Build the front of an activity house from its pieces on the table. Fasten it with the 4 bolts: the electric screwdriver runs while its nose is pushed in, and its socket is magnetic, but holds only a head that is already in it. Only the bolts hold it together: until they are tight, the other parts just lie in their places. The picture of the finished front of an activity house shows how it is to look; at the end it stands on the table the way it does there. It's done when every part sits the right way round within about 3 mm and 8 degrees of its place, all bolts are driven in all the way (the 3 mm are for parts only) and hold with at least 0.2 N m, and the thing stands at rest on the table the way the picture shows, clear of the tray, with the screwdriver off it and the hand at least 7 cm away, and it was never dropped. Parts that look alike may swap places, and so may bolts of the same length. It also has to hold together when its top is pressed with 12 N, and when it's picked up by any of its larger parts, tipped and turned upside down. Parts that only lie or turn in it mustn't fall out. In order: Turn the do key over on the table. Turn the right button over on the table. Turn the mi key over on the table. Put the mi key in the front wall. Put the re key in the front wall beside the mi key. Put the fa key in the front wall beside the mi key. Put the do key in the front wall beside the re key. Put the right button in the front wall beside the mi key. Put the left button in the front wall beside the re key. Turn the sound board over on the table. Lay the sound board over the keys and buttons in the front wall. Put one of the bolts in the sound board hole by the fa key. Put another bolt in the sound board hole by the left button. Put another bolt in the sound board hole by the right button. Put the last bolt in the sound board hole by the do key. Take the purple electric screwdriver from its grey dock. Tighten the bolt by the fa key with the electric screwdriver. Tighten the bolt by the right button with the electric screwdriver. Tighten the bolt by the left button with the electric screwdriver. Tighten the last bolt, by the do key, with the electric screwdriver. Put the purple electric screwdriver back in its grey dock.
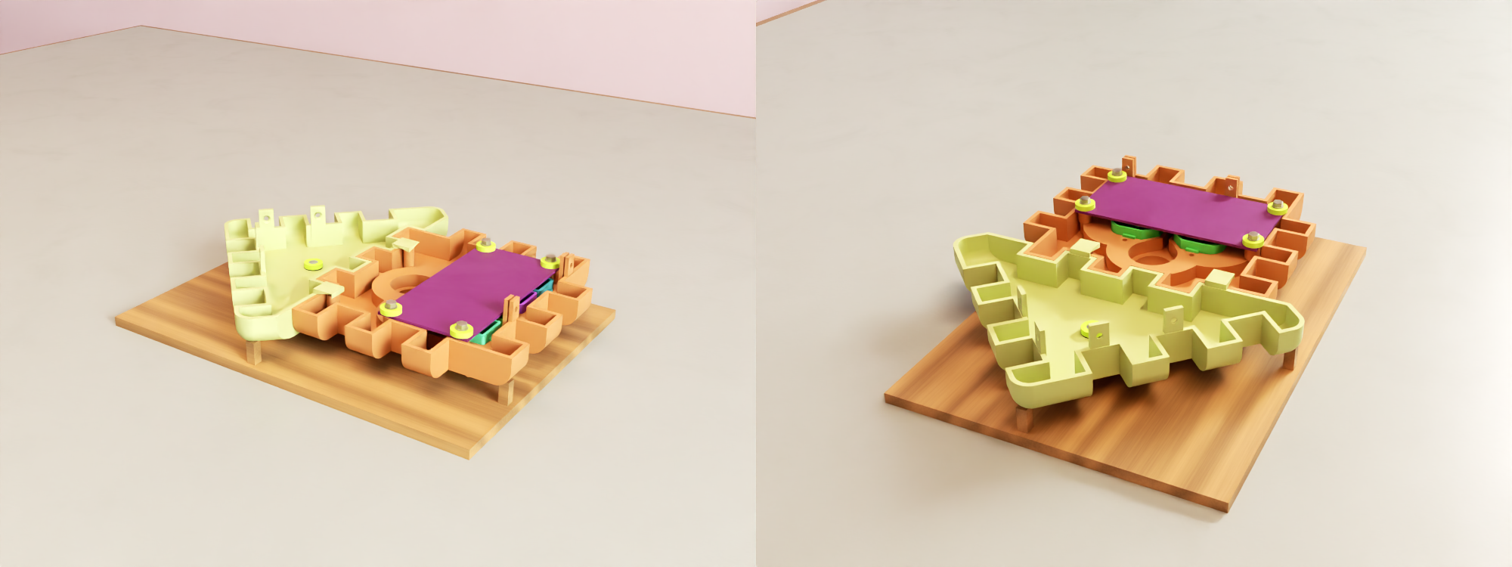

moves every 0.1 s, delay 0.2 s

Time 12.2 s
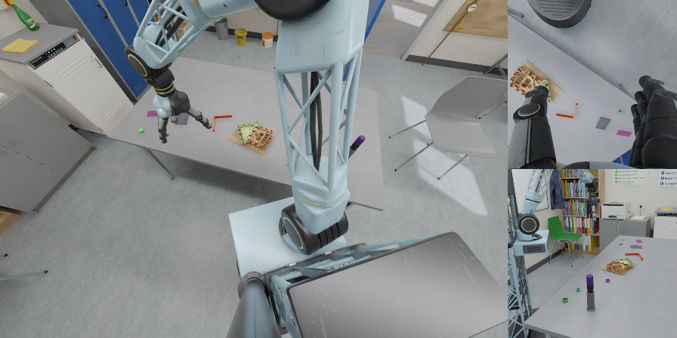C561 R428636370500600500403500474152t500408676i530590678m500590678r470590678e513510316

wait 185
Ri500504499r500504499
Ri500514494r500514494
Ri500522488r500522488
Ri500521488r500521488
Ri500516489r500516489
Ri500513490r500513490
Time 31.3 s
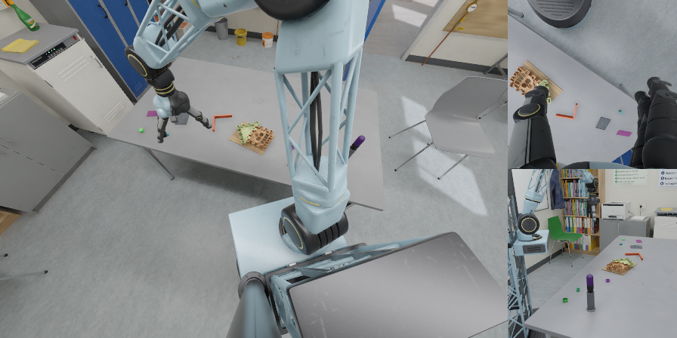C561 R428636370500600500403500474152t500407676i530610669m500590678r470610669e513510316

Ri500506495r500506495
hold
Ri500505496r500505496
Ri500505496r500505496
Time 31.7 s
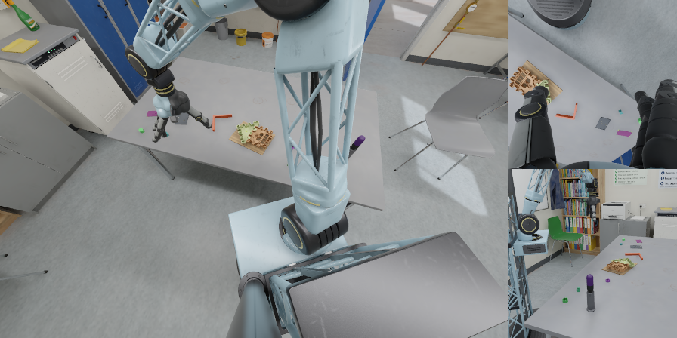C561 R428636370500600500403500474152t500407676i530619662m500590678r470619662e513510316

Ri500505496r500505496
hold
hold
hold
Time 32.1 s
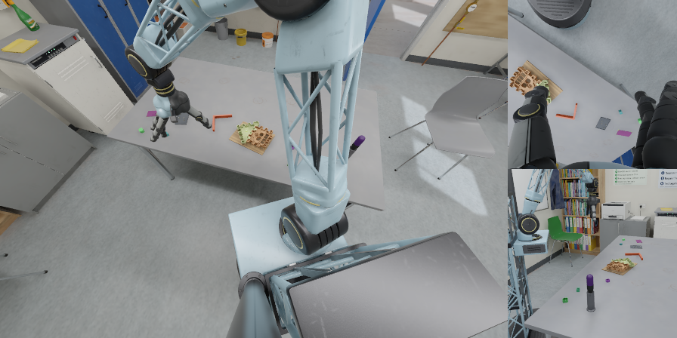C561 R428636370500600500403500474152t500407676i530623658m500590678r470623658e513510316

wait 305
B500500501
R498500498 B500500506
R494500494500499500500 B500500515
R490500489500497500500 B500500523
R488500486500496500500 B500500530
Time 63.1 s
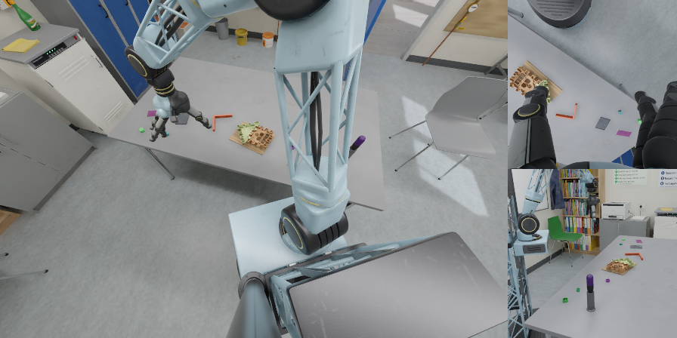C561 R428636369500600500403500474152t500407676i530624657m500590678r470624657e512510315

R488500485500496500500 B500500538
R488500485500497500500 B500500545
R488499486500497500500 B500500551
R489499487500497500500 B500500557
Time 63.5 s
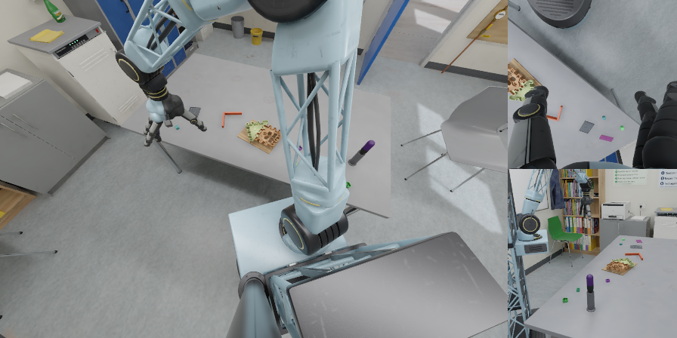C561 R423636364500600499405500469152t500407676i530624657m500590678r470624657e510510314

R490500487500497500500 B500500562
R491500488500497500500 B500500567
R492499490 B500500571
R493499491500498500500 B500500574
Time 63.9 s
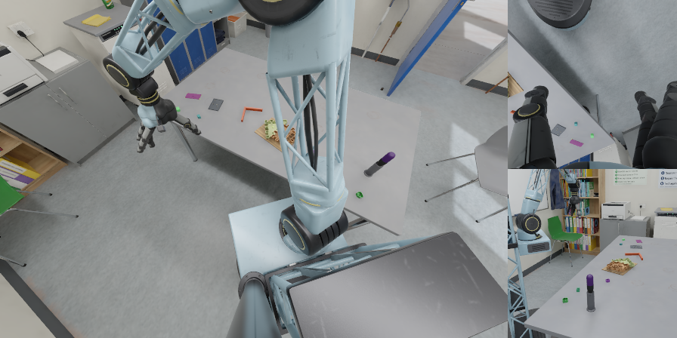C561 R418636358500600499407500465152t500407676i530624657m500590678r470624657e507510314

R495500492 B500500576
R497500494501499501500 B500500577
R498499496501499501500 B500500578
R499499497500499500500 B500500578
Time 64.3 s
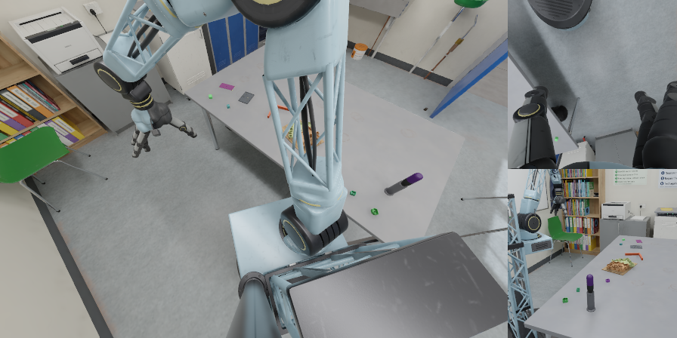C561 R415636354501600499407500462152t500407676i530624657m500590678r470624657e506510313

R499500499 B500500577
R500500501 B500500575
R502500503 B500500572
R504500505500501500500 B500500569
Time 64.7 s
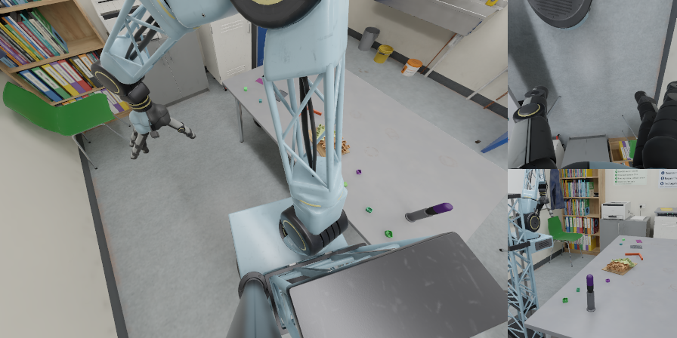C561 R415636353500600500408500461152t500407676i530624657m500590678r470624657e506510313

R505500507500502500500 B500500564
R506499508500502500500 B500500559
R508499509500502501500 B500500554
R509500510500502501500 B500500548
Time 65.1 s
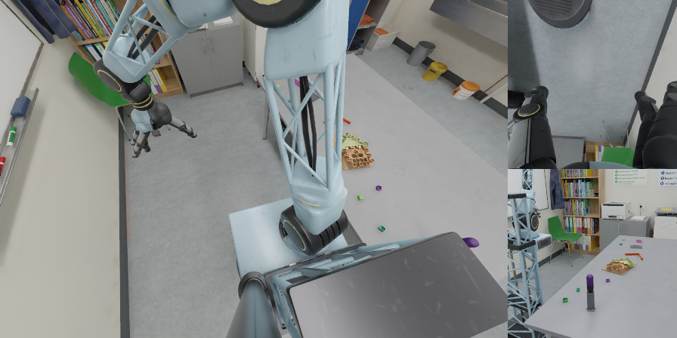C561 R416636356501600500407501463152t500407676i530624657m500590678r470624657e507510314

R510500511500503500500 B500500540
R510500513500503500500 B500500533
R511500514500503500500 B500500526
R513500514500503500500 B500500518
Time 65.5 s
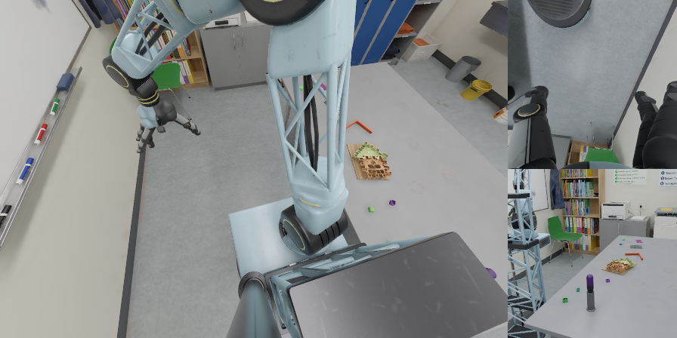C561 R420636360500600500406500466152t500407676i530624657m500590678r470624657e510510314

R513500515500504500500 B500500510
R514500515500504500500 B502500503
R512500513500503500500 B507500500
R509500510500502500500 B516500499
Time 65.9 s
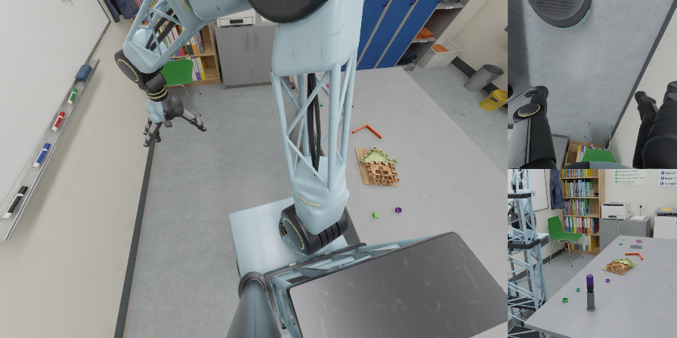C561 R425636367500600500404500471152t500407676i530624657m500590678r470624657e512510315

R505501506 B526500499
B535500499
B542500500
B549500500
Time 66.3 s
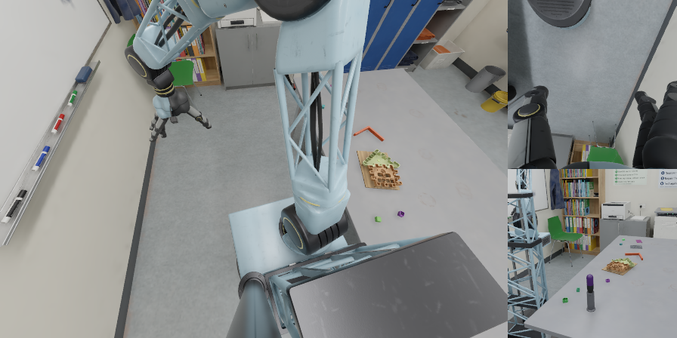C561 R429636370500600500404500474152t500407676i530624657m500590678r470624657e513509318

B556500500
B562500500
B565500500
B568500500
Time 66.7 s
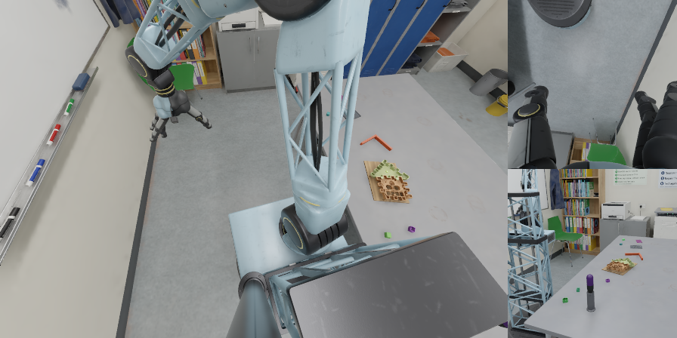C561 R428636370500600500404500474152t500407676i530624657m500590678r470624657e512509319

B569500500
B569500499
B568500499
R500499500 B566500500
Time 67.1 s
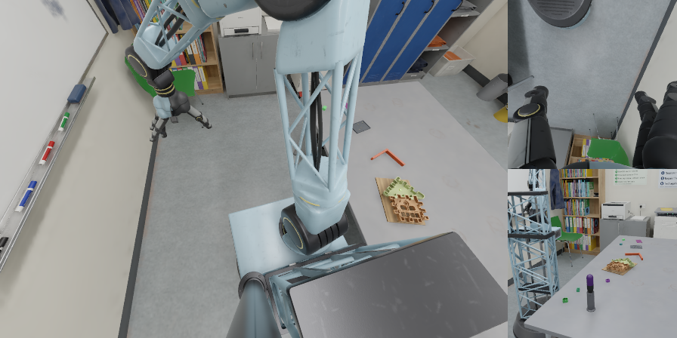C561 R429636370500600500404500474152t500407676i530624657m500590678r470624657e512509319

B563500500
B558500500
B551500500
B544500500
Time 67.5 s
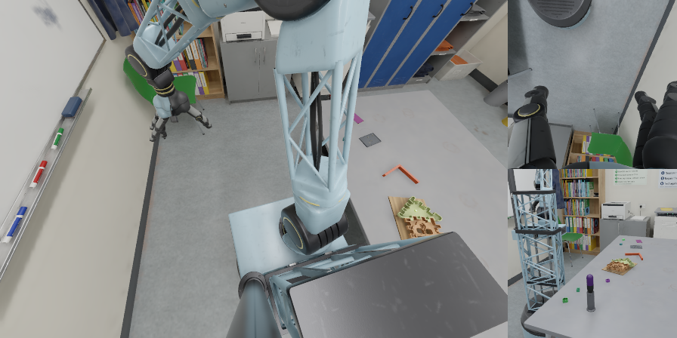C561 R428636370500600500403500474152t500407676i530624657m500590678r470624657e513509318

B537500500
B528500500
B519500500
B510500500
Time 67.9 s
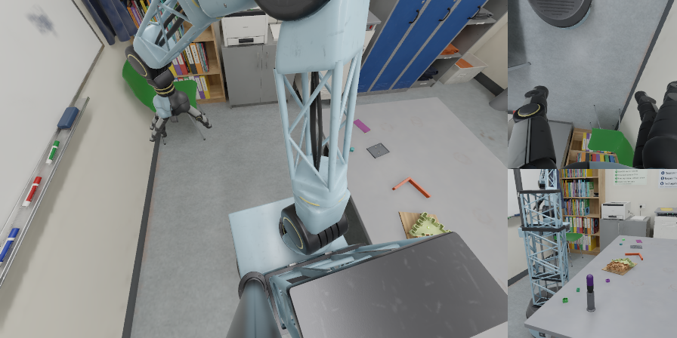C561 R428636370500600500403500474152t500407676i530624657m500590678r470624657e513509316

B503500498
R503500501500501500500 B499500494
R506500505500502500500 B499500488
R509500509500502500500 B500500481
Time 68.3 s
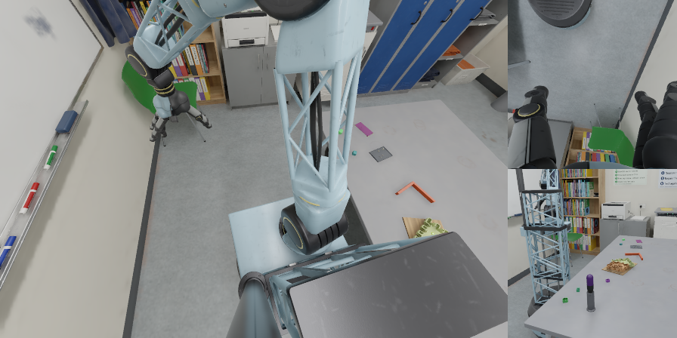C561 R429636370500600500403500474152t500407676i530624657m500590678r470624657e514509316

R510500511500502500500 B500500475
R511500511500503500500 B500500470
R511499510500503500500 B499500464
R511500510500503500500 B499500458
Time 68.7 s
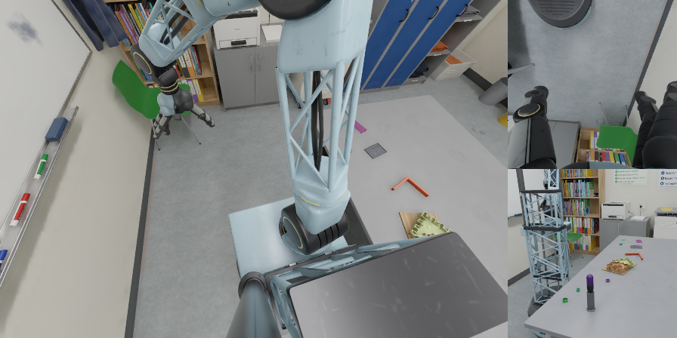C561 R432636374500600500403500477152t500407676i530624657m500590678r470624657e515509316

R511500509 B500500453
R510499509500502500500 B500500449
R509500509500503500500 B500500444
R509499508 B500500439
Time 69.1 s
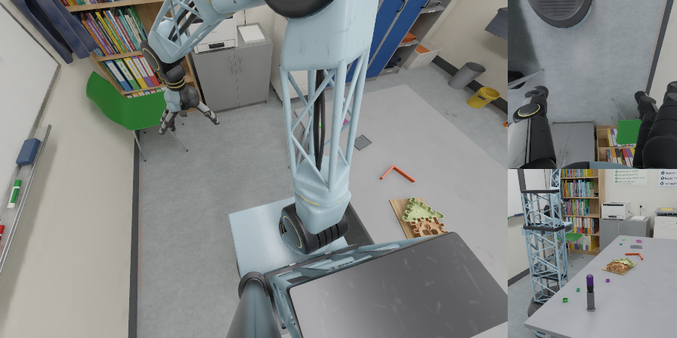C561 R437636378500600500402500481152t500407676i530624657m500590678r470624657e517509317

R510500508500502500500 B500500435
R509500508500502500500 B500500432
R508500506500502500500 B500500429
R506500505 B500500426
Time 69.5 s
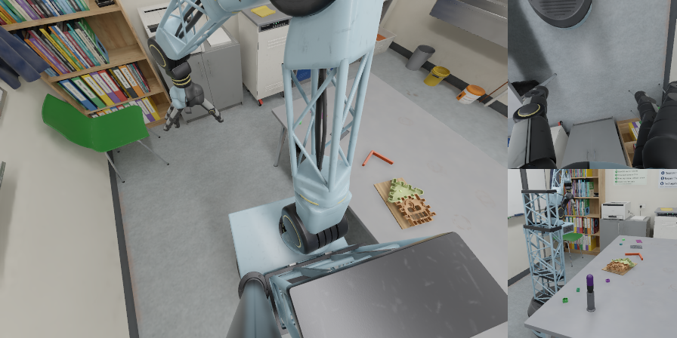C561 R441636382500600500401500485152t500407676i530624657m500590678r470624657e519509317

R506500504500501500500 B500500424
R505499504 B500500422
R505499503500501500500 B500500421
R504500503 B500500420
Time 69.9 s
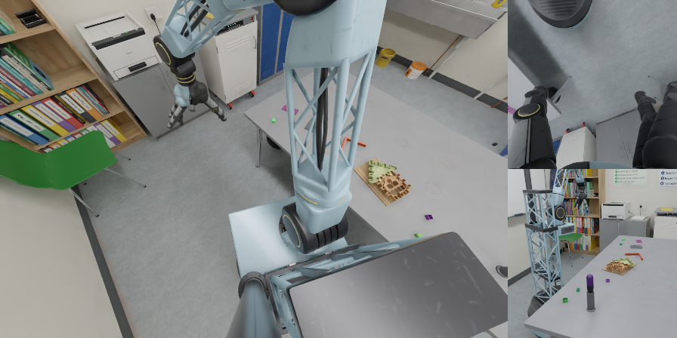C561 R444636384501600500401500486152t500407676i530624657m500590678r470624657e520509318

R503500502500501500500 B500500419
B500500419
B500500420
B500500421
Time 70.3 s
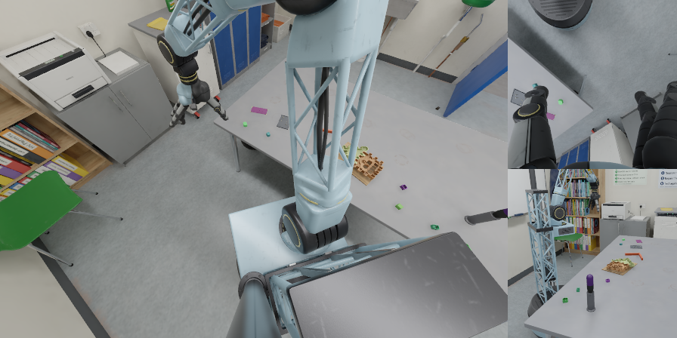C561 R445636385501600499401500488152t500407676i530624657m500590678r470624657e520509318

R499500499 B500500423
R497500498 B500500425
R496500497500499500500 B500500427
R496500496 B500500430
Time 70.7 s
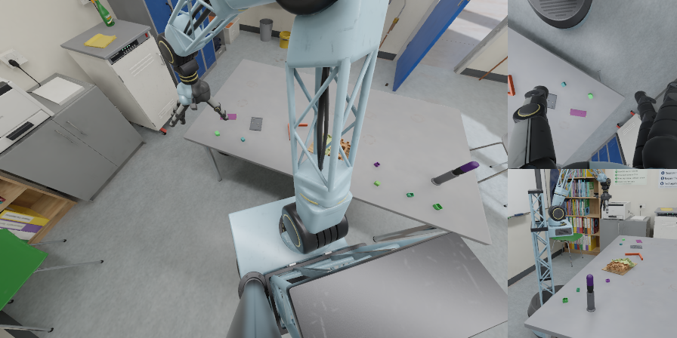C561 R445636385500600499401500488152t500407676i530624657m500590678r470624657e520509318

R496500496500499501500 B500500433
R494499495500498500500 B500500437
R493499494500498500500 B500500441
R492500493 B500500446
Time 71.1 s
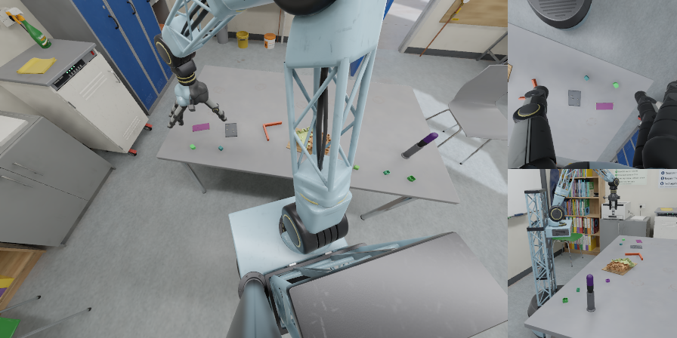C561 R443636383500600499401500486152t500407676i530624657m500590678r470624657e519509318

R493500493501498500500 B500500450
R492500493 B500500455
R491500492500498500500 B500500461
R490500491500497500500 B500500467
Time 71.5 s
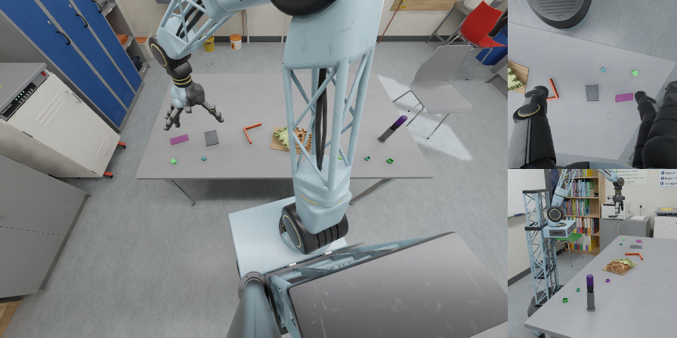C561 R439636380500600500401500483152t500407676i530624657m500590678r470624657e517509317

R490500491500497500500 B500500472
R490500490500498500500 B500500477
R490500490500498500500 B500500484
R489500489500497500500 B500500490
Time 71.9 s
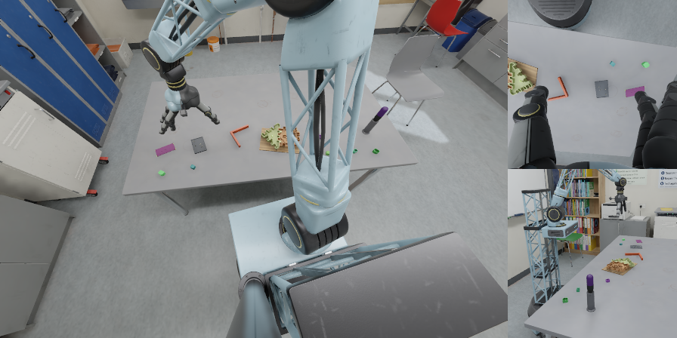C561 R435636377500600500402500480152t500407676i530624657m500590678r470624657e516509316

R488500489500497500500
R490500490500497500500
R493500492
R496500495500499500500
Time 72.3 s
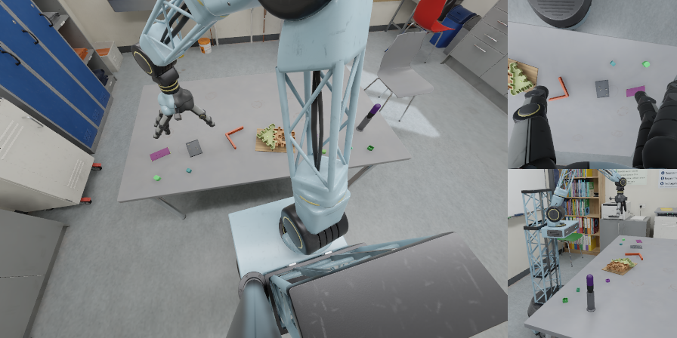C561 R430636372500600500403500476152t500407676i530624657m500590678r470624657e513509316

R498500498
hold
hold
hold
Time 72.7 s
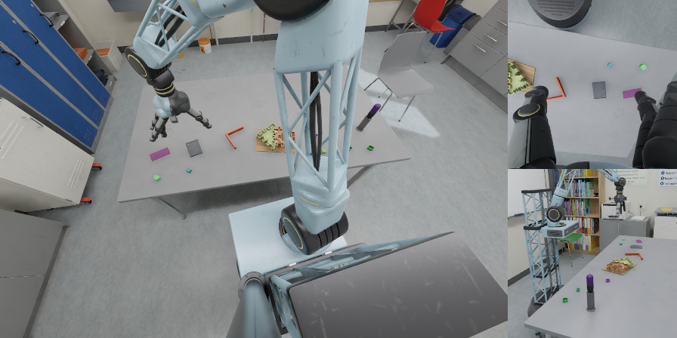C561 R428636370500600500403500474152t500407676i530624657m500590678r470624657e513510316

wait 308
R500500500t500502500m500499500
R499503499500502499500t500505500m500495500
R497507499500506498500t500508500m500492500
R494513500499512497500t500510500m500490500
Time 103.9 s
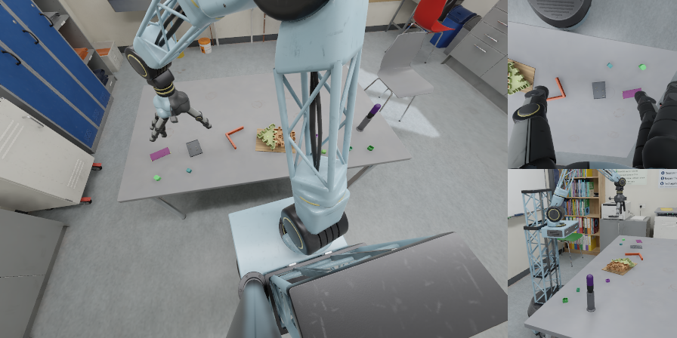C561 R428636370501600500403501475152t500410676i530624657m500588678r470624657e512510316

R492519500499517495500t500511500m500490500
R489524500500521494500t500509499m500489499
R487527500501524493500t500507499m500489499
R488528499501526492500t500506499m500490499
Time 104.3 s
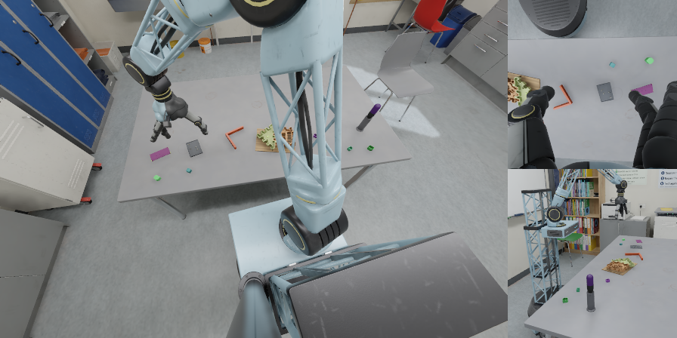C561 R425644370507600498400507499130t500422676i530624657m500575679r470624657e504514321

R488529500501526492500t500506500m500490500
R487530500502526491500t500507500m500490500
R486531500503526491500t500508500m500489500
R487531499505525491500t500509500m500488500
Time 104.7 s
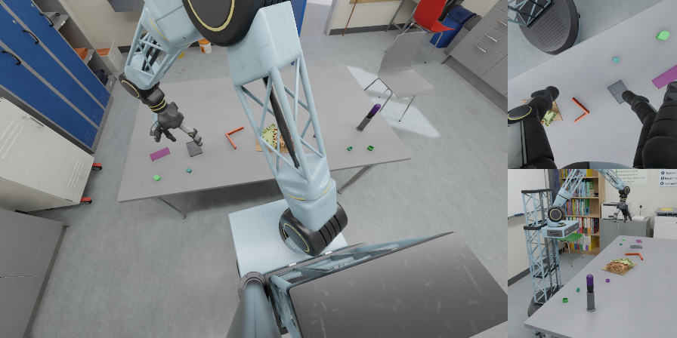C561 R420657370519598494410520539111t500428676i530624657m500563678r470624657e489523327

R488530500505525491500t500509500m500488500
R487529500506525491500t500509500m500488500
R486530499506525491500t500509500m500488500
R486531498507524491500t500509500m500488500
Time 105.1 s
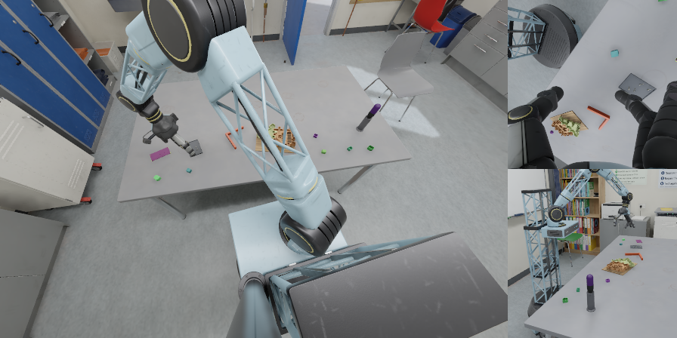C561 R414670370530595491435527571088t500438676i530624657m500549678r470624657e473534330

R488532499508524490500t500509500m500488500
R489532499508524490500t500509500m500488500
R489531499509523490500t500510500m500488500
R488531499510523490500t500511500m500490500
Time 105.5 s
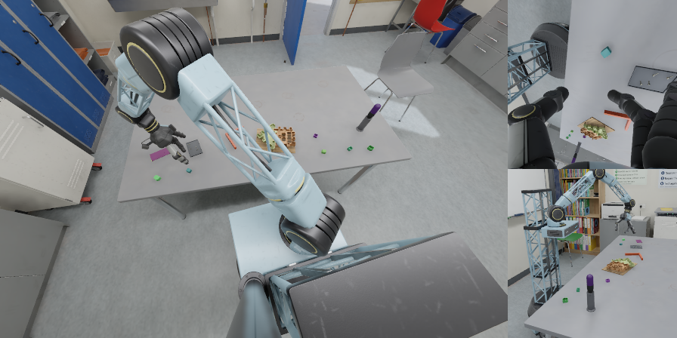C561 R409684369541591488471526592065t500447676i530624657m500535678r470624657e458549331

R487532499511523489500t500512500m500496500
R487532500511522489500t500512500m500497500
R487531501511521490500t500512500
R489527500510519491500t500512500
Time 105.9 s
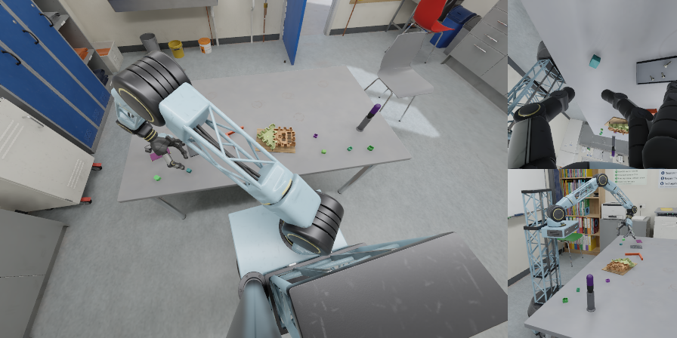C561 R404698369551585485509512599044t500459676i530624657m500527678r470624657e444566329

R491522500509515492500t500503499m500495499
R495514499507510494500t500510497i500496503m500483495r500496503
R498508499504506497500t500518494i500493506m500470488r500493506
R500503500t500522493i500493506m500469486r500493506
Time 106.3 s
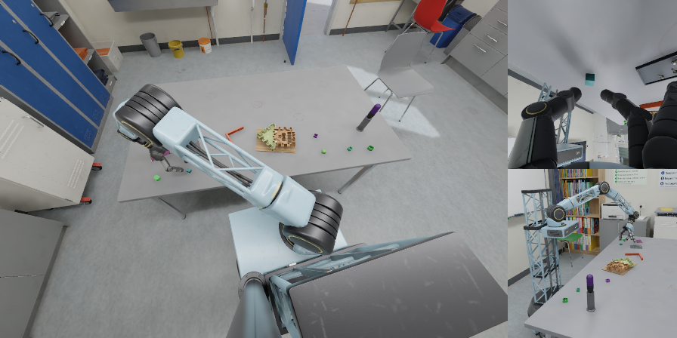C561 R400707369558580483532496595029t500468675i530624658m500521677r470624658e435581328

Rt500499502i500504497m500514505r500504497
R500500500500500500500t500492504
hold
hold
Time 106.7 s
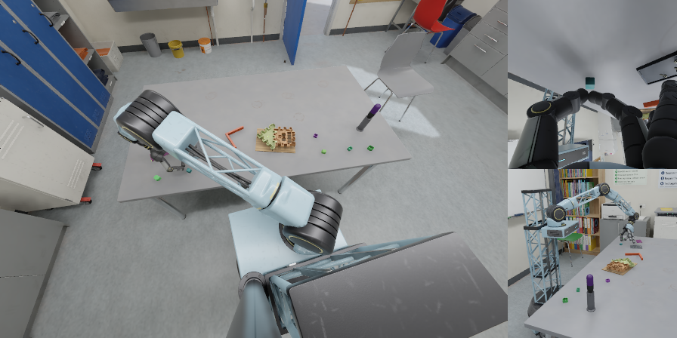C561 R400708369558580483535495594014t500477674i530623659m500515676r470623659e435582328

hold
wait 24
R500501499
R501505498
R503509497499500500500
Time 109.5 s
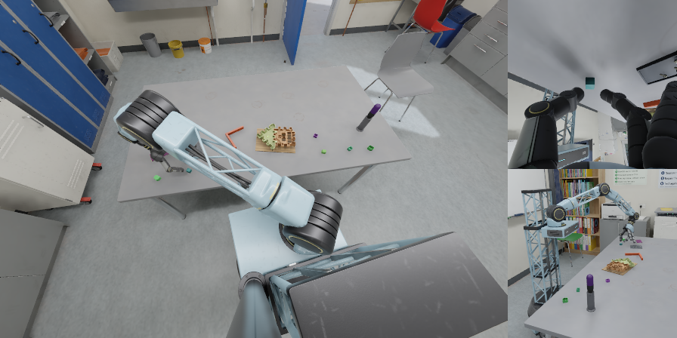C561 R400708369558580483535495594028t500473676i530624658m500525678r470624658e435583328

R505512497
R507513497499500501500
R505510497
R503506498
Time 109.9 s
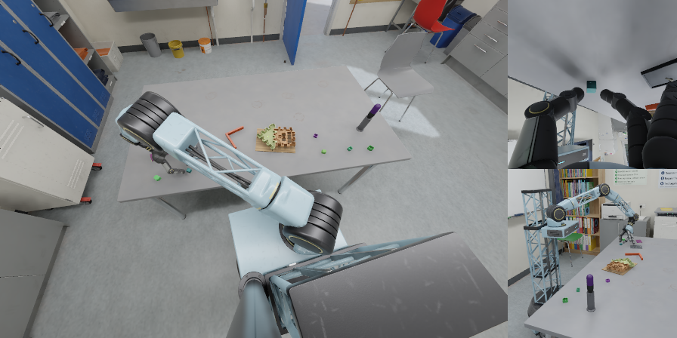C561 R401712368558580482535496594028t500473676i530624658m500525678r470624658e434584328

hold
hold
Rt500502500m500497500
Rt500505500m500494500
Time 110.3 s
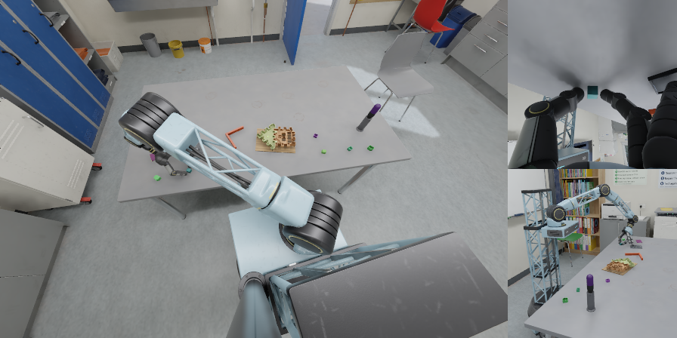C561 R402715367557580482535496594028t500473676i530624658m500525678r470624658e434584328

Rt500509500
Rt500505500m500494500
Rt500505500m500494500
Rt500501500i500501499m500497499r500501499
